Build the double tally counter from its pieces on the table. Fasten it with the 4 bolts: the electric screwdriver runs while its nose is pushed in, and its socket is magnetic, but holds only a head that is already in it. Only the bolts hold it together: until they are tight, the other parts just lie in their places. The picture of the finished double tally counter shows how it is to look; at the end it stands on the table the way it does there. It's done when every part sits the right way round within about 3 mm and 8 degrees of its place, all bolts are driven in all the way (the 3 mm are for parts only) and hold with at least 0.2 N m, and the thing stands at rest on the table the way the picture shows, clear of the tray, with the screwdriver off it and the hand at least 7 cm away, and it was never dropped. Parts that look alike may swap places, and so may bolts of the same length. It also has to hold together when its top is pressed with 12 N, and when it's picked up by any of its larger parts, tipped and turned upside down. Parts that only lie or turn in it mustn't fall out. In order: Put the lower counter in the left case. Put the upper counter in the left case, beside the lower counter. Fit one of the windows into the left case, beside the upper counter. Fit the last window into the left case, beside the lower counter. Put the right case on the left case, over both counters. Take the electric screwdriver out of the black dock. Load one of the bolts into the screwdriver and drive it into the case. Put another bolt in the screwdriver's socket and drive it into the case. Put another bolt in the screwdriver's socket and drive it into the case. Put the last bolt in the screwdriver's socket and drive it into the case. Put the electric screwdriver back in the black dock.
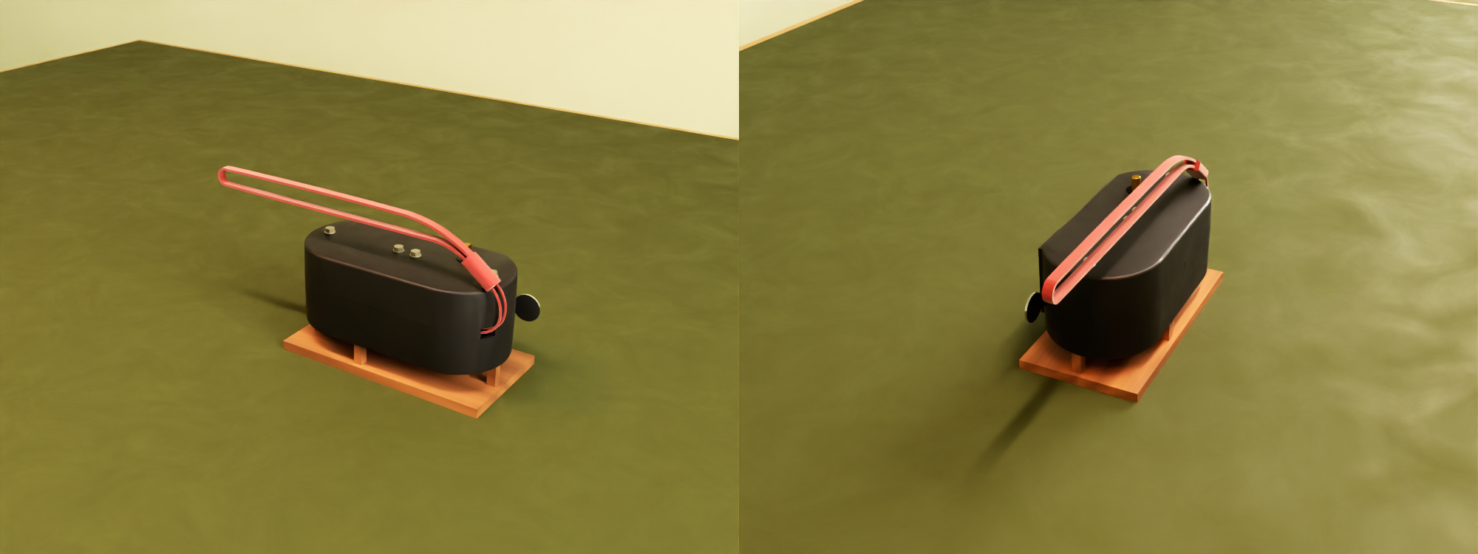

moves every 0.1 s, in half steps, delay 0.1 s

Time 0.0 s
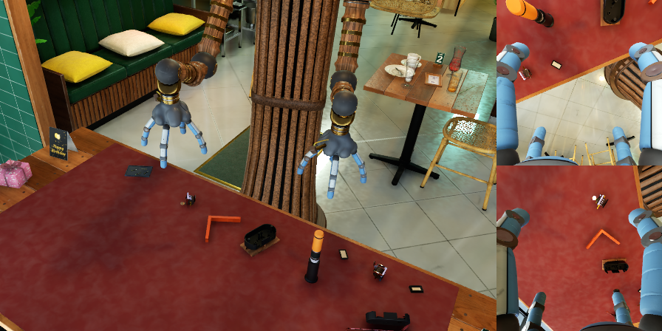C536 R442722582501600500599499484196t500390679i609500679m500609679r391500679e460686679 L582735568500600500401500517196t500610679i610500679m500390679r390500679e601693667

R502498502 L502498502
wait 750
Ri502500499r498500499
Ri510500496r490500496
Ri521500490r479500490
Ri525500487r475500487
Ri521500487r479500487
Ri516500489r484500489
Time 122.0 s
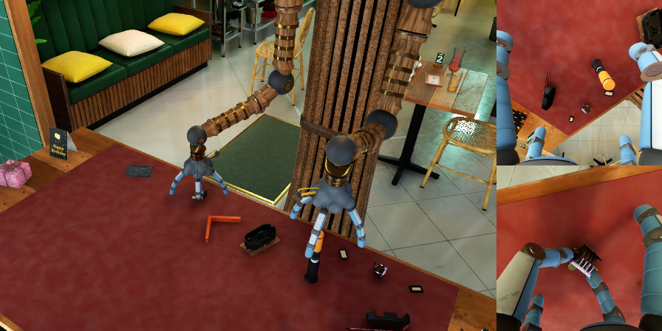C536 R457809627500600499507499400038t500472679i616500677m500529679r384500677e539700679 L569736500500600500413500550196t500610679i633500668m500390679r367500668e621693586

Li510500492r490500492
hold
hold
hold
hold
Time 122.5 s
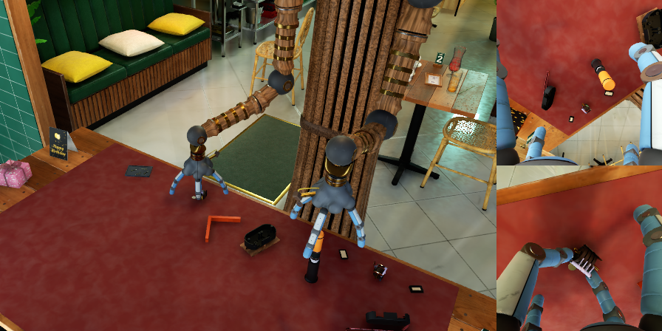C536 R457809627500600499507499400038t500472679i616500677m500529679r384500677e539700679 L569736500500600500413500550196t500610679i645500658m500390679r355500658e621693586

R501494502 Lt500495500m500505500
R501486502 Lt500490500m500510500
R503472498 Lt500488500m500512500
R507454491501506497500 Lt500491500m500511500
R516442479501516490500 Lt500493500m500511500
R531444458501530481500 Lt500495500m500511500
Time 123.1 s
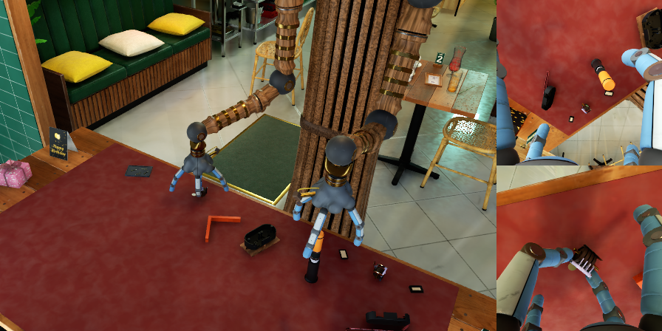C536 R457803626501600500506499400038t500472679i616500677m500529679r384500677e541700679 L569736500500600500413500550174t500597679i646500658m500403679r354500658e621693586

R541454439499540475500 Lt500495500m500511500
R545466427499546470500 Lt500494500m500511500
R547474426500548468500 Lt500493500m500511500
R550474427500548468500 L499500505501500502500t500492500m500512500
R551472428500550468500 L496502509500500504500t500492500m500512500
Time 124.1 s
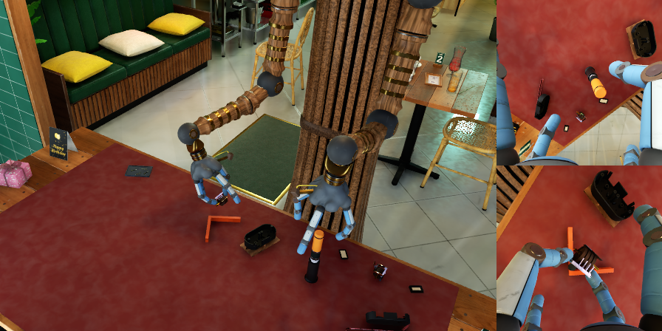C536 R483784589543588480431518430038t500472679i616500677m500529679r384500677e528699672 L564738505490599501414491550116t500574679i646500658m500438679r354500658e623695591

R548474421498550469500 L446526562503502537500t500489500m500513500
R549476425496550470500 L442528564504500539500t500488500m500513500
R551476428496550470500 L443532566504500539500t500488500m500513500
R551476428496550470500 L444532567504500539500t500487500m500507500
R546478432497548472500 L445534569504500539500t500487500m500506500
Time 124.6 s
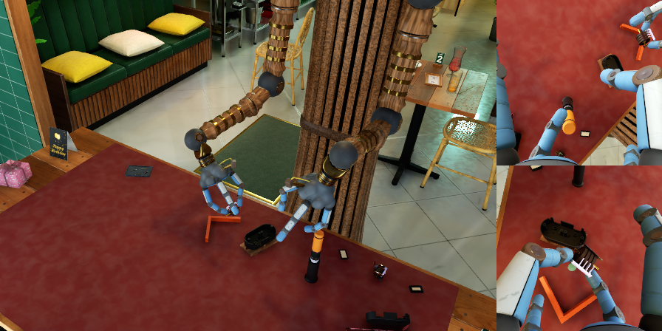C536 R496777567551574457414540467037t500473679i616500677m500529679r384500677e530699672 L548746522460591505421463549080t500557679i646500658m500457679r354500658e632699605

R540482442497540476500 L445536569503500540500t500487500m500504500
R532484456498532480500 L446538566503500540500t500487500
R521490472497522488500 L447536559502500536500t500494498i499500501m500510497r501500501
R512496486498512492500 L446534550502500531500t500488494i496500503m500521491r504500503
R506498494498506497500 L449532539503500524500t500498500i500500499m500499500r500500499
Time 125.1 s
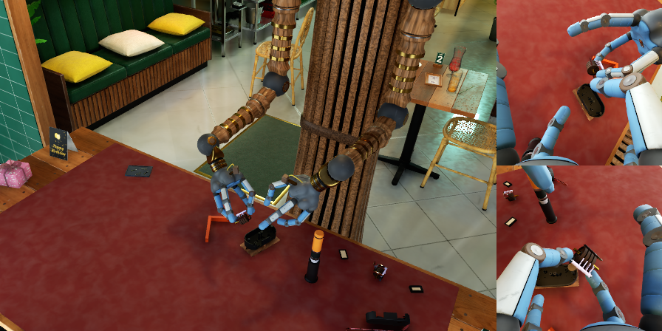C536 R505772552548564440418557495037t500473679i616500677m500529679r384500677e534700674 L531755539431572508439437547053t500537679i646500658m500465679r354500658e641700618

R502498499 L452532526502500515500i502500498r498500498
L460528514501500509500
L469524507
L479518503
L486512504
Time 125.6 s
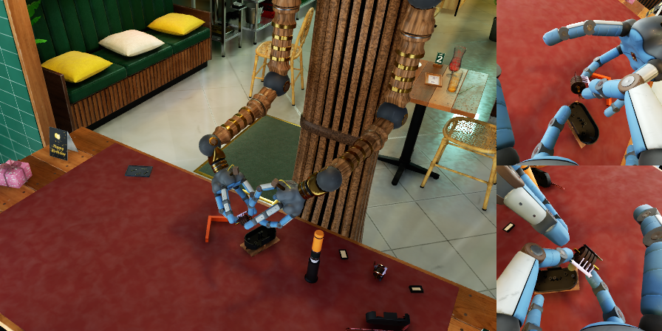C536 R506772551547563438419558497037t500473679i616500677m500529679r384500677e535700674 L518763545423563509447429546051t500535679i646500657m500465679r354500657e639700617

hold
hold
hold
hold
hold
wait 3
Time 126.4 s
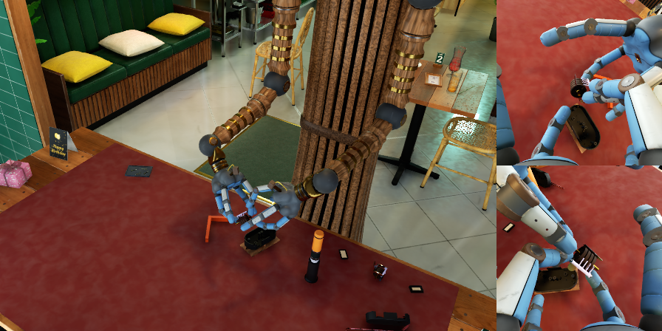C536 R506772551547563438419558497037t500473679i616500677m500529679r384500677e535700674 L517765545423563509447429547051t500535679i646500657m500465679r354500657e638700616

hold
hold
hold
hold
hold
hold
Rm501485493
hold
hold
hold
hold
hold
hold
Rm500485493
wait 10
Rm499485493
hold
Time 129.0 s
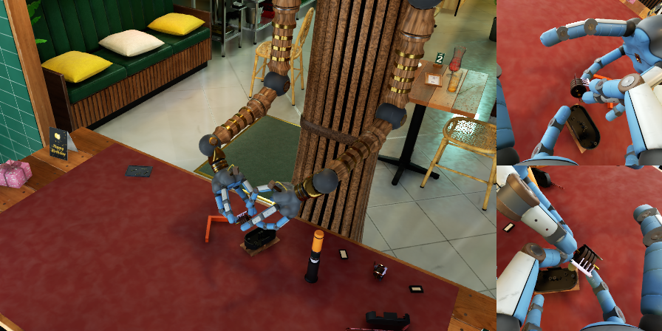C536 R506772551547563438419558497037t500473679i616500677m500529679r384500677e535700674 L517765545423563509447429547051t500535679i646500657m500465679r354500657e638700616

hold
Rm501485493
hold
hold
hold
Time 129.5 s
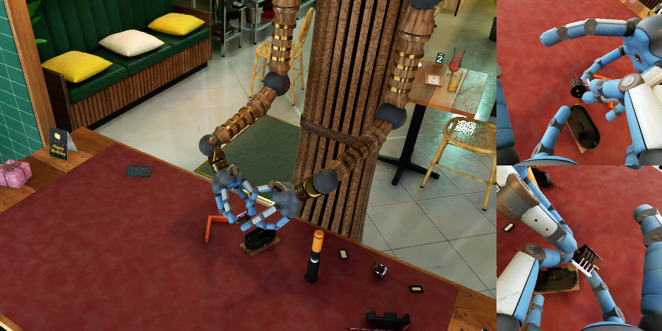C536 R506772551547563438419558497037t500473679i616500677m500529679r384500677e535700674 L517765545423563509447429547051t500535679i646500657m500465679r354500657e638700616

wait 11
L501500502
L501502502503498501500
L497506502505496501500
L491508501507492500500
L485512502509492499500
L481518504507494500500
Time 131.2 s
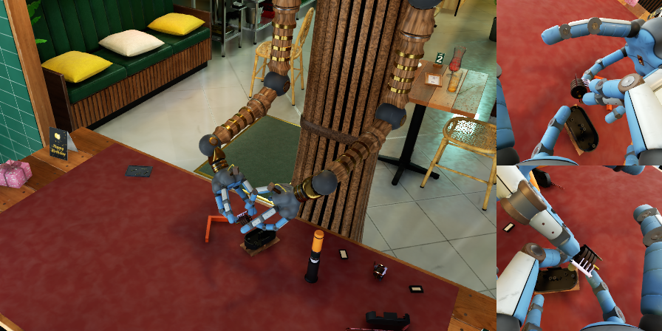C536 R506772551547563438419558497037t500473679i616500677m500529679r384500677e535700674 L515766545422562509446427542051t500535679i646500657m500465679r354500657e638700616

L479518503
L486512504
L492506502
L496504505
hold
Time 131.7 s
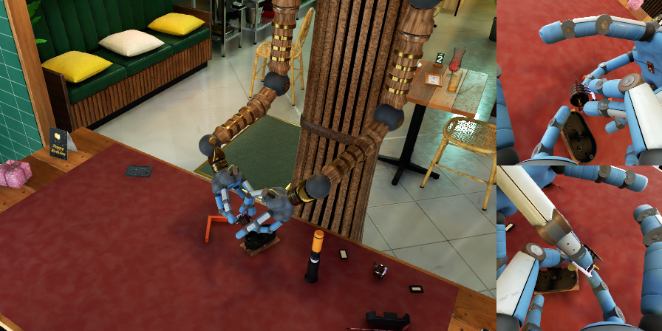C536 R506772551547563438419558497037t500473679i616500677m500529679r384500677e535700674 L511770546422562509445425538051t500535679i646500657m500465679r354500657e635700613

L499500503
hold
L499500503
Lt500498500m500501500
Lt500495500m500504500
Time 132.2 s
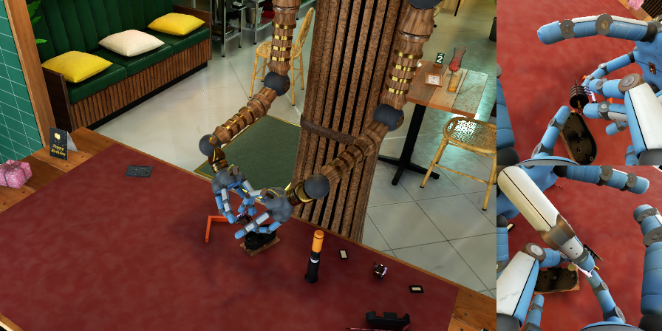C536 R506772551547563438419558497037t500473679i616500677m500529679r384500677e535700674 L510771546422562509445426538051t500535679i646500657m500465679r354500657e635699613

Lt500495500
Lt500495500m500505500
Lt500495500m500505500
Lt500495500m500505500
Lt500495500m500505500
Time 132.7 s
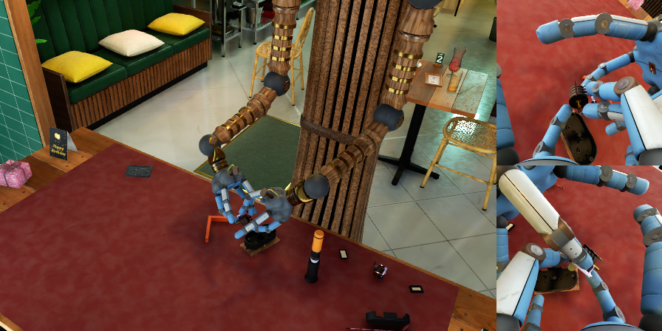C536 R506772551547563438419558497037t500473679i616500677m500529679r384500677e535700674 L510771546422562509445426538039t500528679i646500657m500470679r354500657e635699613

Lt500495500m500505500
Lt500499500m500505500
Lt500498498m500503498
Lt500492495i495500504m500511494r505500504
Lt500486493i493500506m500517490r507500506
